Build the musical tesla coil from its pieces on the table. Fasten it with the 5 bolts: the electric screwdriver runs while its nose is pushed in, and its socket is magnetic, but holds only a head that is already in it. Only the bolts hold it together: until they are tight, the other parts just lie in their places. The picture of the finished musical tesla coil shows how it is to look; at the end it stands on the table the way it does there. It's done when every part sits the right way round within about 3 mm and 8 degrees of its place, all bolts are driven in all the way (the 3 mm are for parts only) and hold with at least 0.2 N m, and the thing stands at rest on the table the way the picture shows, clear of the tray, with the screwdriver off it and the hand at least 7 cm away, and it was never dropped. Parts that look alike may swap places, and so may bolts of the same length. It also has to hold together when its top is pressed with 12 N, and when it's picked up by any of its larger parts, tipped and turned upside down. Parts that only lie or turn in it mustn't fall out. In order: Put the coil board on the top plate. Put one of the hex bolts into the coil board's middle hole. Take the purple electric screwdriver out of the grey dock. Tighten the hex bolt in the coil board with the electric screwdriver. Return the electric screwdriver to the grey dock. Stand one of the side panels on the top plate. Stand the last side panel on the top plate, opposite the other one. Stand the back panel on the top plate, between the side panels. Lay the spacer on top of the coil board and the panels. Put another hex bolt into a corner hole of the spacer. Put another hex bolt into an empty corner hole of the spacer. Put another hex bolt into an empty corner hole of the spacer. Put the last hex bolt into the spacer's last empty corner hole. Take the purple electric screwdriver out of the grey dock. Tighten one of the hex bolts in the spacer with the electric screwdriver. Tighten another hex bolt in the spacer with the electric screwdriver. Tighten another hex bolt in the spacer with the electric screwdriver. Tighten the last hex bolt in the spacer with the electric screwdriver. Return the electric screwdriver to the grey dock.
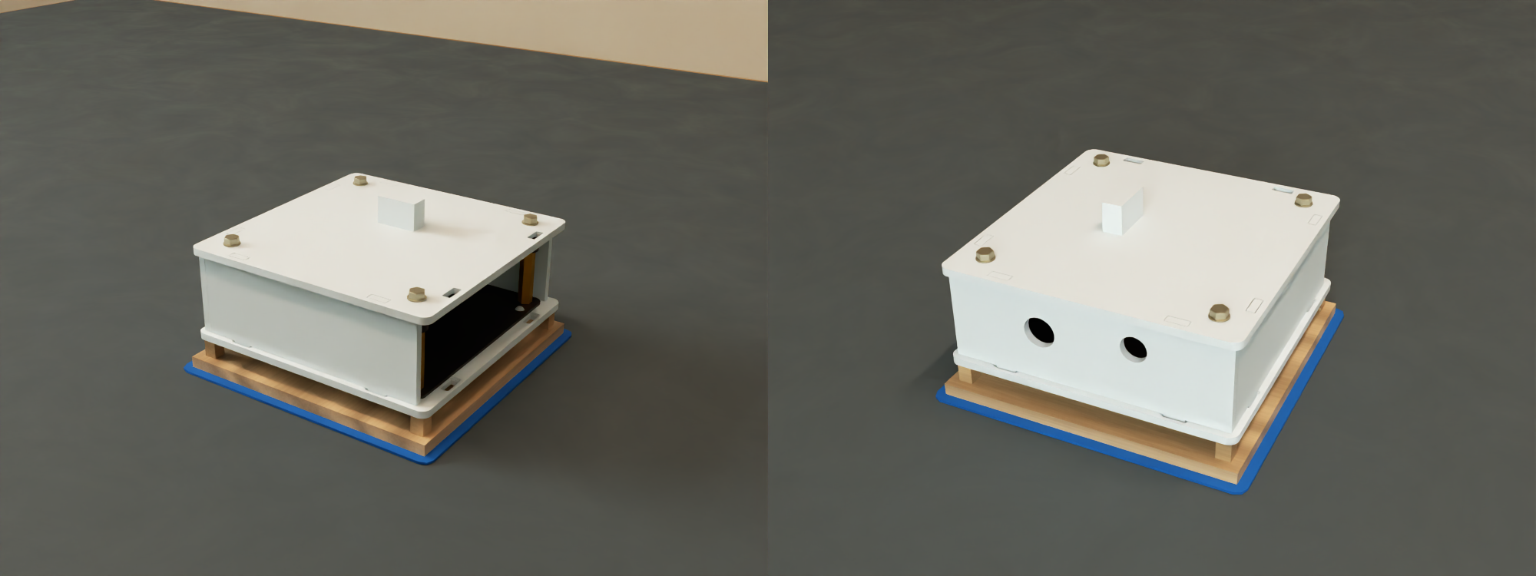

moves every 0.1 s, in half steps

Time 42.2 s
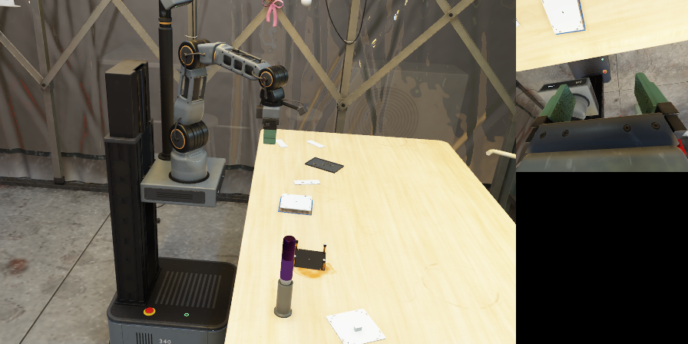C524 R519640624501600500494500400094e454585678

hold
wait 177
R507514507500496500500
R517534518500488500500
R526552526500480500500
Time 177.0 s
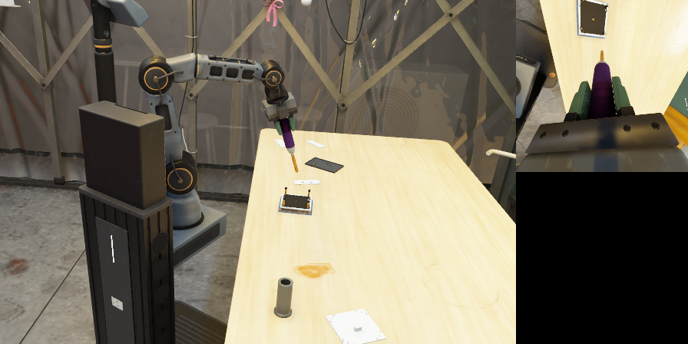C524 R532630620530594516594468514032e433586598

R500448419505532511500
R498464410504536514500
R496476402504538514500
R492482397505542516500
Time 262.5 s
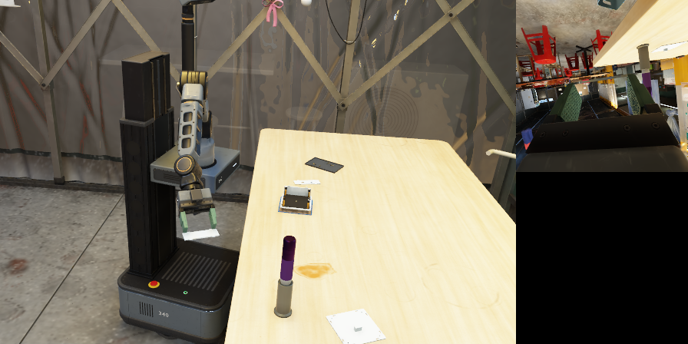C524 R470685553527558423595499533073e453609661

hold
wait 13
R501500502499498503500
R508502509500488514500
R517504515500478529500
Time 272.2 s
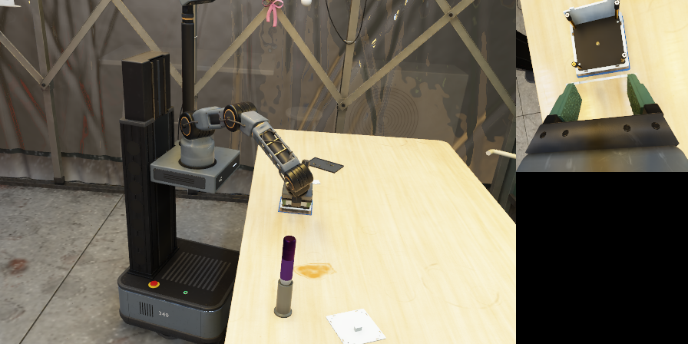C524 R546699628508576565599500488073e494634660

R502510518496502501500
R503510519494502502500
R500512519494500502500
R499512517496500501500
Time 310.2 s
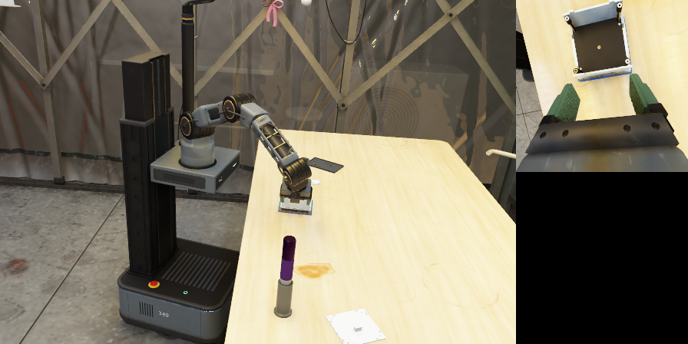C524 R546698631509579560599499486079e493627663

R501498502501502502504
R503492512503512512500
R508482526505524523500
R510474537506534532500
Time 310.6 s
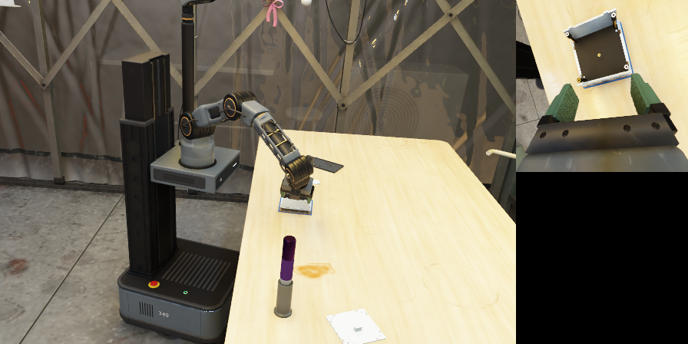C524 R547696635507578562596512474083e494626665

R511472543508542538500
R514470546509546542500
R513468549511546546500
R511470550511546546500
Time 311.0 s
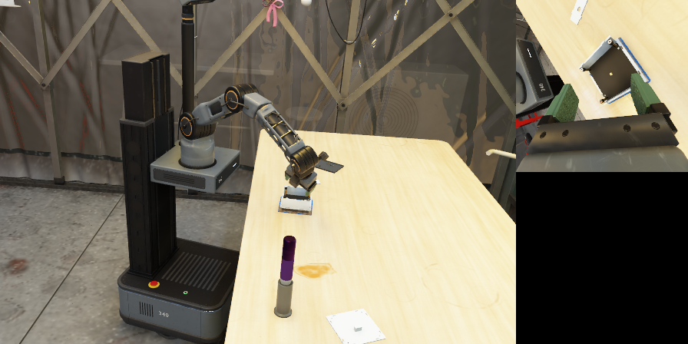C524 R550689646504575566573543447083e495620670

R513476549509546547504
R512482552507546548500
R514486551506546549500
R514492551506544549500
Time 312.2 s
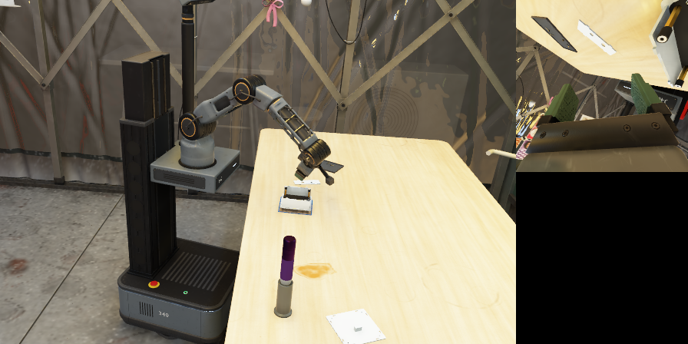C524 R559689679493564577436556448084e501615682

R515542548502538554500
R515550548502538554500
R514554546499538553500
R510546544499534549500
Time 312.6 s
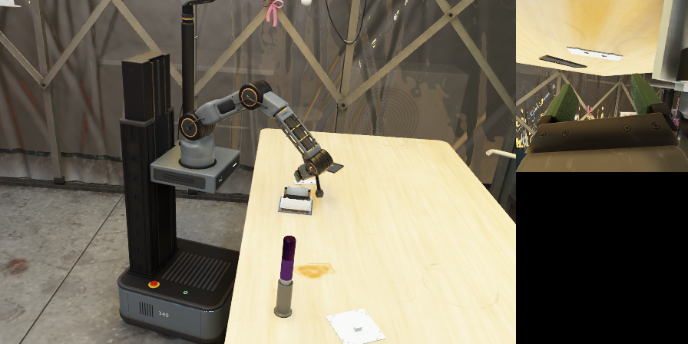C524 R562700689490560580407523471084e507621684

R508538538500528543500
R505530530500522533500
R504522521500516522500
R503512512500508512500
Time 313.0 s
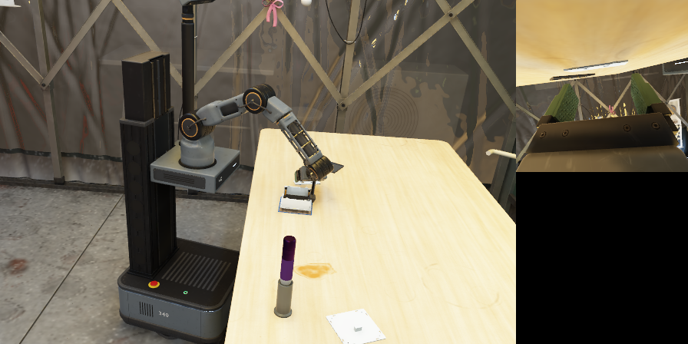C524 R563706695489557581401501485084e510624686

hold
hold
hold
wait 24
R501502502
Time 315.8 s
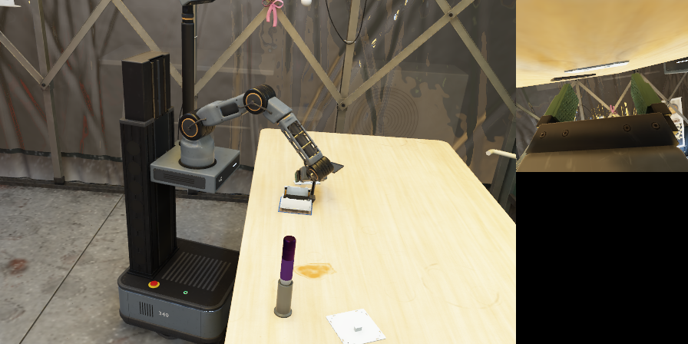C524 R563706695489557581401501486084e511625686

R502504506498500501500
R501506509
R501506509
R502506506
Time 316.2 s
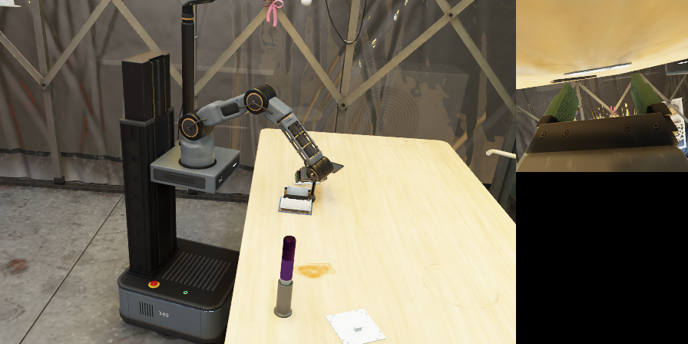C524 R563708697488557581401500486084e511625686

R503506508500498500500
R501508509
R501508509
R503506508
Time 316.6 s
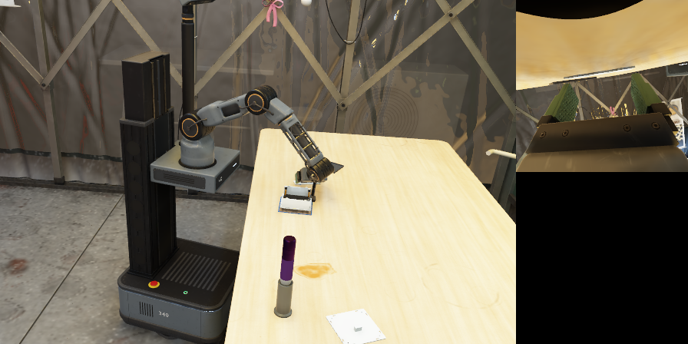C524 R564709699488557581401500485084e512626687

R503504508501500502500
R501506504
R499508503
R500508500
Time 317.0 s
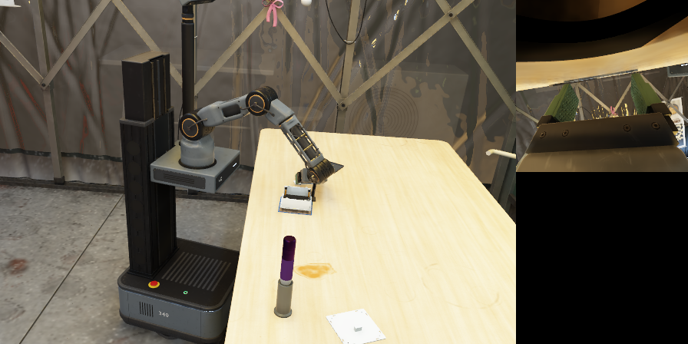C524 R564711700487557581401500485084e513627687

R500508500
R500508500
R500508500
R500500500
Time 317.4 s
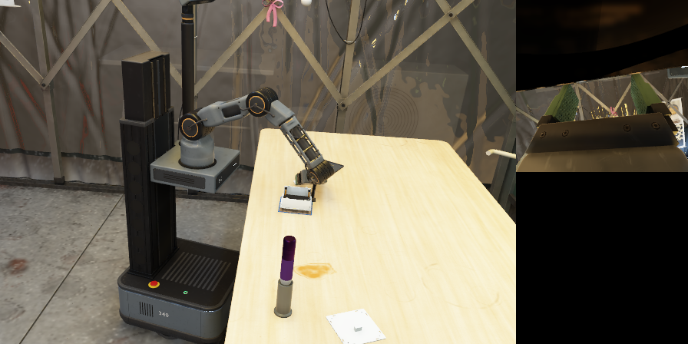C524 R564712700487557581401500485084e513628687

hold
hold
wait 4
R501500502
R501500504500498500500
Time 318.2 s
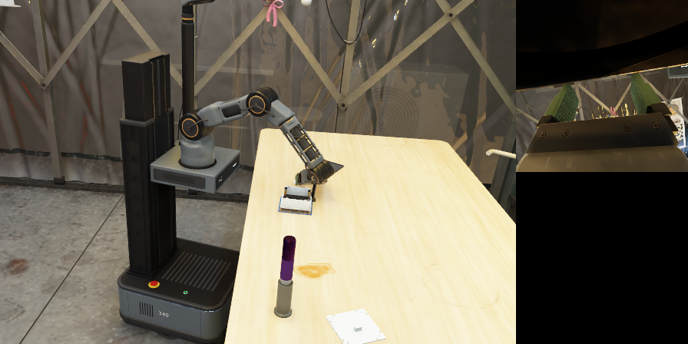C524 R564712700487557581401500485084e513628687

R499500506
hold
R499500503
R501500502499500498493
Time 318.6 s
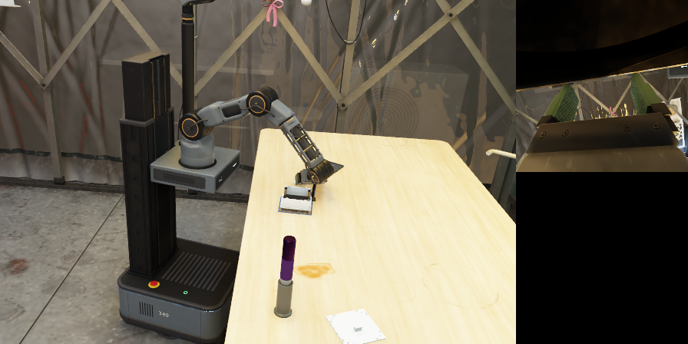C524 R564712701487557581401500484084e513628688

hold
hold
R500500500501500502493
hold
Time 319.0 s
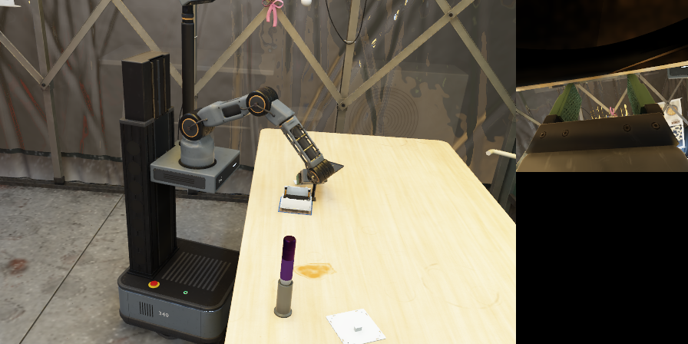C524 R564712701487557581401500484074e513628688

R500500500500500500493
hold
hold
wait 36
R497490499499500498500
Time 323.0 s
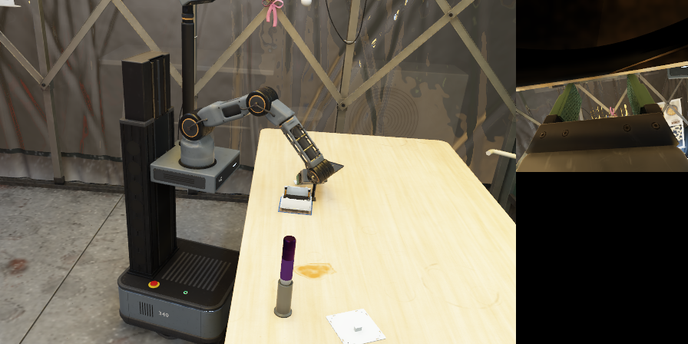C524 R564712701487557581401500484073e513628688

R492476498498498494500
R481466493496496483500
R472464487491494472500
R460464479487490458500
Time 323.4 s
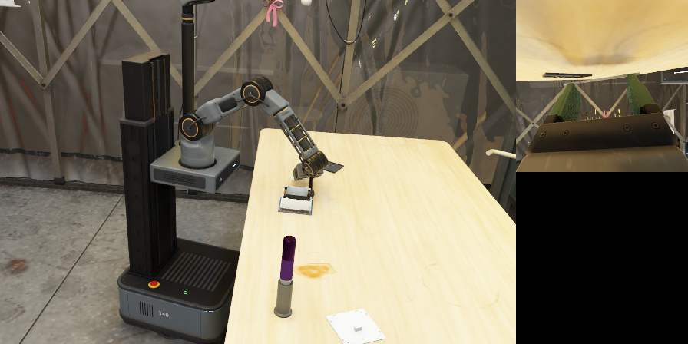C524 R559704699494563578403515480073e508619689

R448464475482486447500
R441468472478484440500
R440472470474480438500
R439474466471478440500
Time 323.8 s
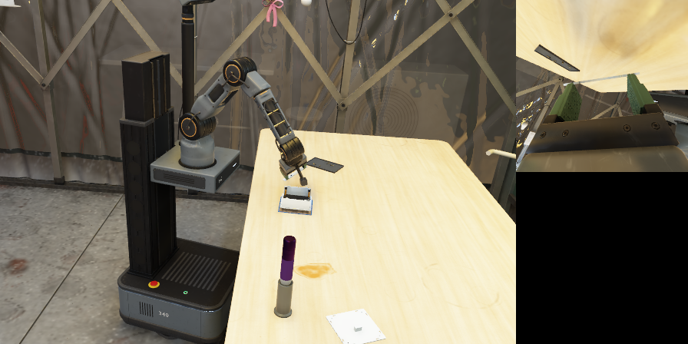C524 R547698692516574565422551462073e492602692

R440476460466478441500
R444482455463478443500
R449488452459478448500
R453494447452480452500
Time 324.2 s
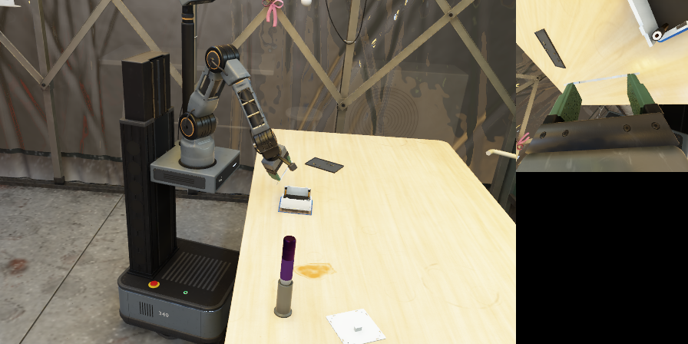C524 R534694682540579546455561435073e475592696

R458496444447480456500
R467502438443480461500
R477510432442482466500
R487516425440486475500
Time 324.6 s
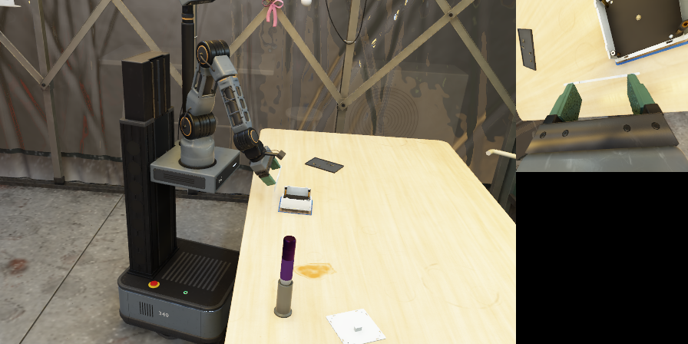C524 R527695668558580518479536409073e466589699

R496520424441488479500
R505522435449490488500
R511522447461494495500
R515518464474496500500
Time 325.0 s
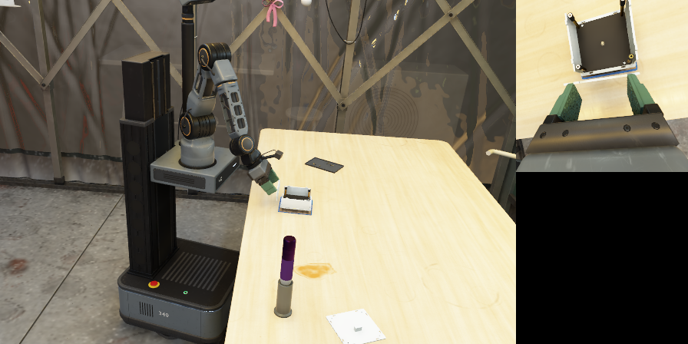C524 R528700654563578495487504401073e468590695

R518516481486498504500
R519512492493500504500
R513510498498500504500
R507506500
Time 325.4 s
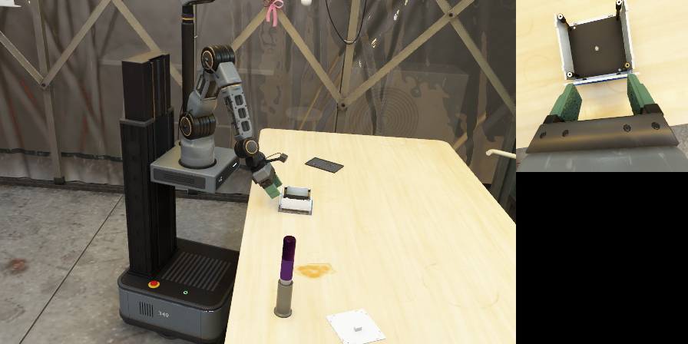C524 R531703653560579492487499401073e471592693

hold
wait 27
R502502499
R503504501
R504504502
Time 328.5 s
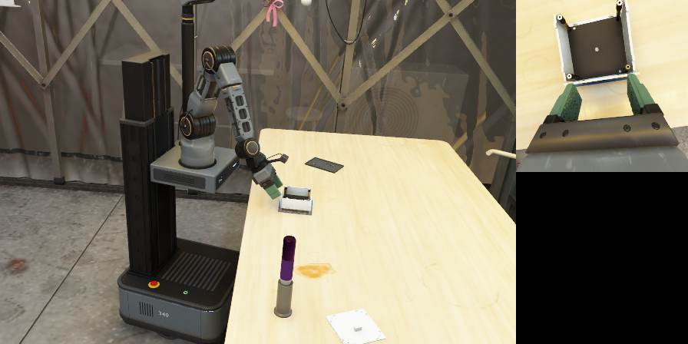C524 R532703653560579492487499401073e472592692

R504504502
R503504501
hold
R500502500
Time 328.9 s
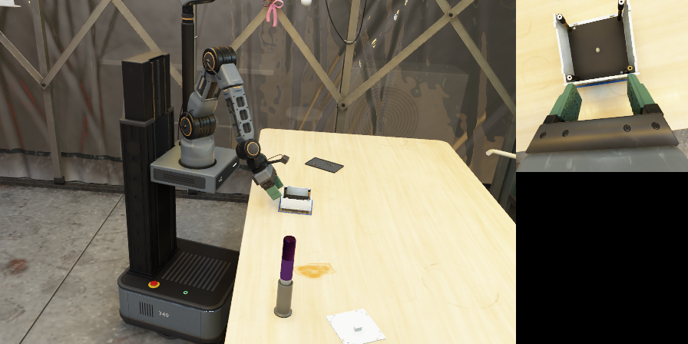C524 R532704653560579492487499401073e473593692

R500504500
R501504502
R500500500
hold
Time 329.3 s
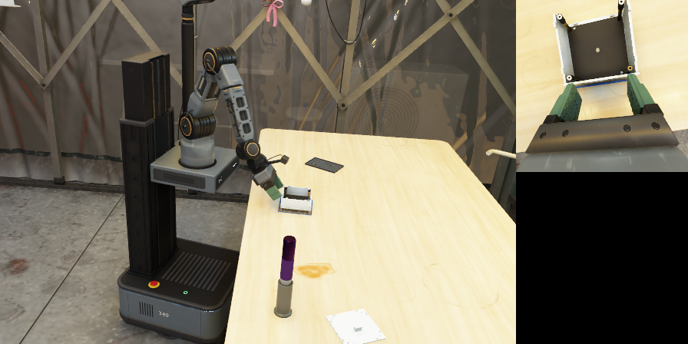C524 R532704653560579492487499401073e473593692

hold
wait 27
R499500503
hold
R501502502
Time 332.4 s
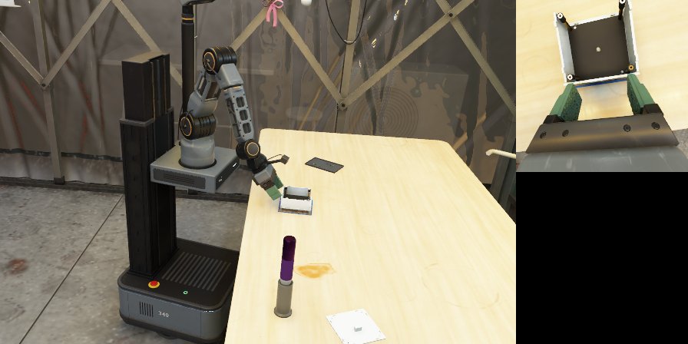C524 R532704653560579492487499401073e473593692

R501502502
R500502500
R499502498
R501502497
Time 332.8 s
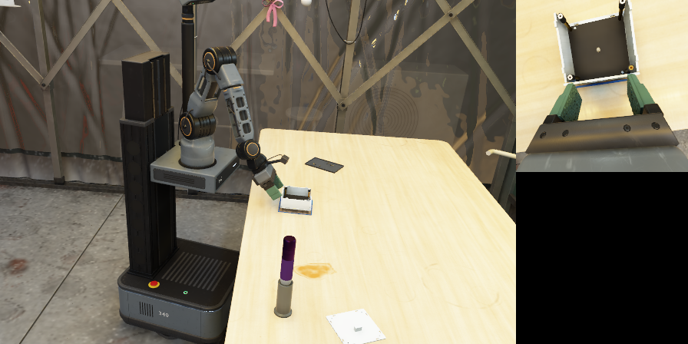C524 R532704653561579492487499401073e473593692

hold
hold
R501502502
R501500502500500500500
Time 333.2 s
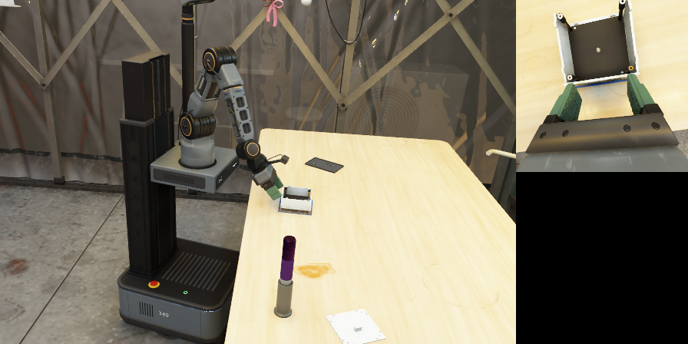C524 R532704653560579491487499401073e473593692

hold
R500502500
R499502498
hold
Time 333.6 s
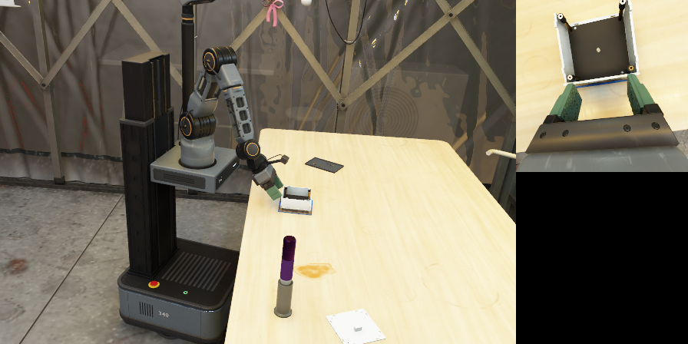C524 R532704653561579492488499401073e473593692

hold
hold
R500502500
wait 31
R500500500
hold
R500498500
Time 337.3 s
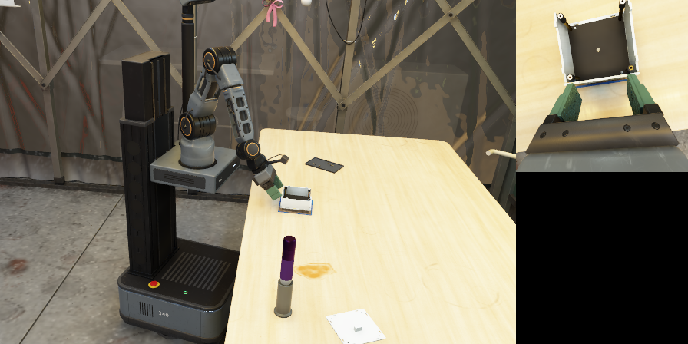C524 R532704653560579492488499401073e473593692

R500496500
hold
hold
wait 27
R499500498501498497500
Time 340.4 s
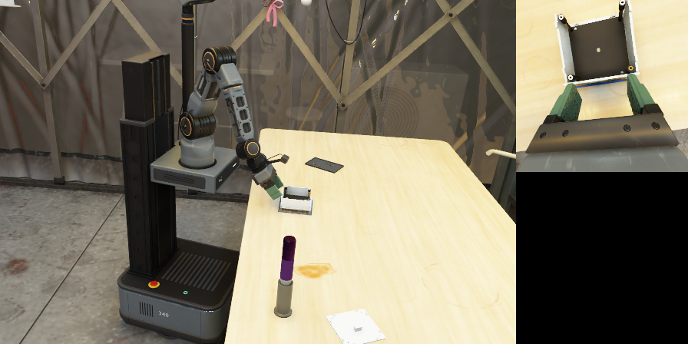C524 R532704653561579492488499401073e473593692

R499502498
R500502500501500497500
R501502502
R500502500
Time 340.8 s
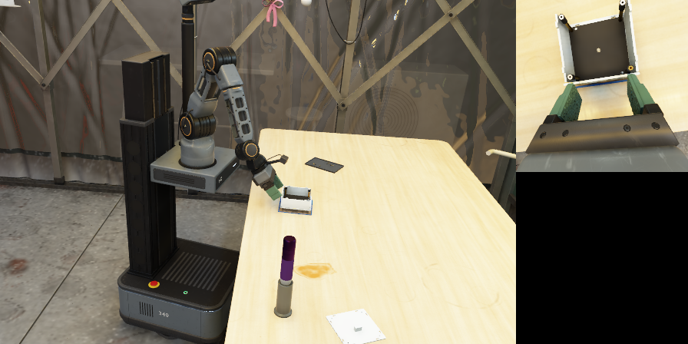C524 R532704653562578492488500401073e473593691

R500504500
R500504500
R500504500
R500500500
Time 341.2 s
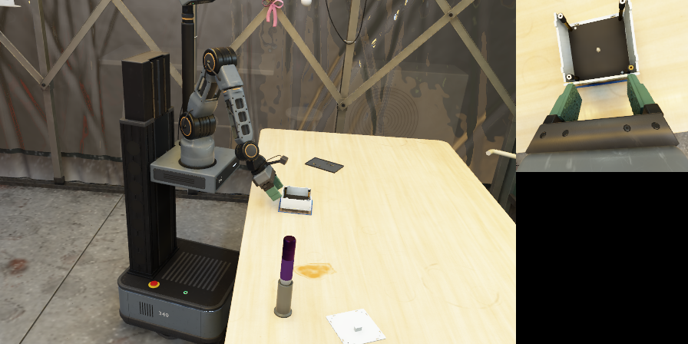C524 R532705653562578492488500401073e473593691

hold
hold
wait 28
R500502500
R500504500
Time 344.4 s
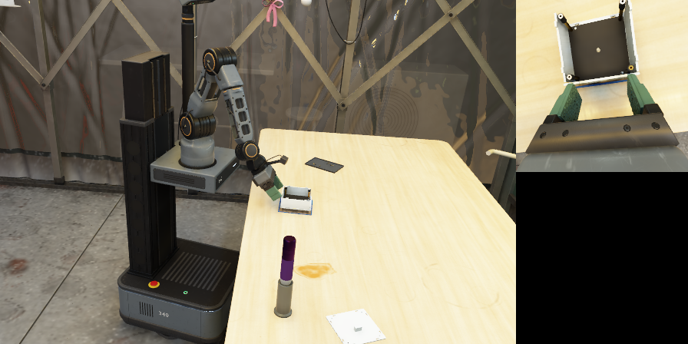C524 R532705653562578492488500401073e473593691

hold
R498504501
hold
R500502500
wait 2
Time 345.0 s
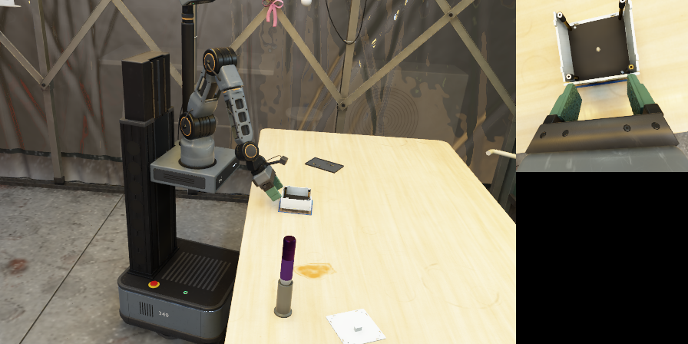C524 R532705653562578492488500401073e473593690

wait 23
R500502500500500500514
R500502500500500500506
hold
hold
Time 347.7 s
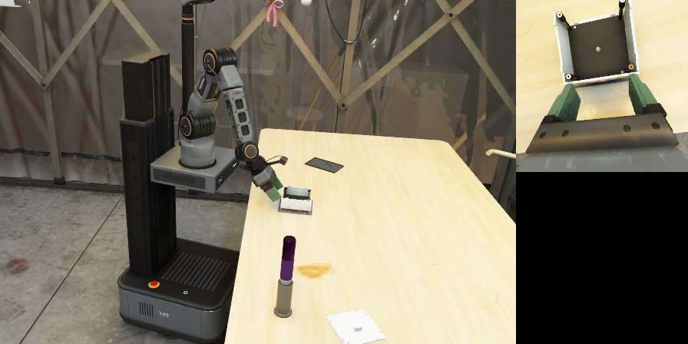C524 R532705653562578492488500401079e473593690

R500498500
R496490501
R489484502
R488480503
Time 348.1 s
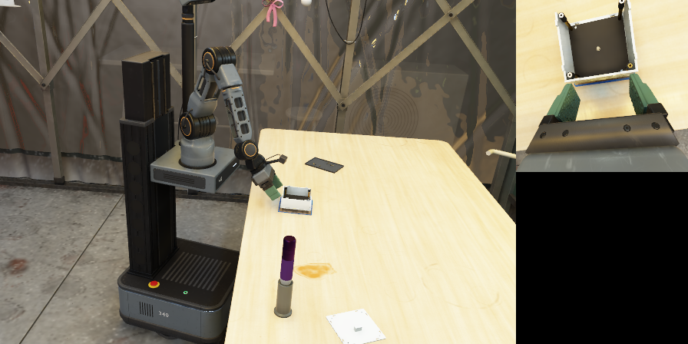C524 R531703653562578492488500401079e472592692

R489478502
R491480501
R493484500
R496490501
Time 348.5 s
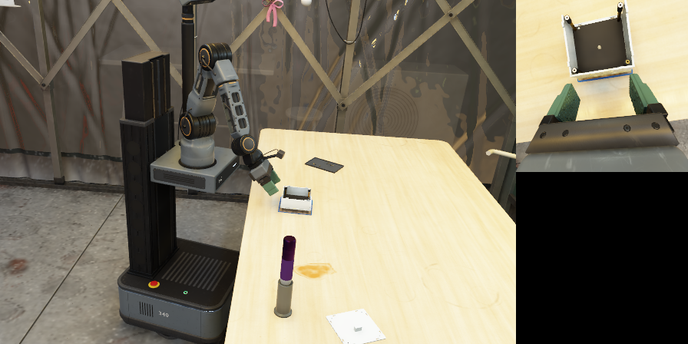C524 R529699654562578492488499401079e468590695

hold
hold
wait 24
R500500500498498501496
R503500498493490507500
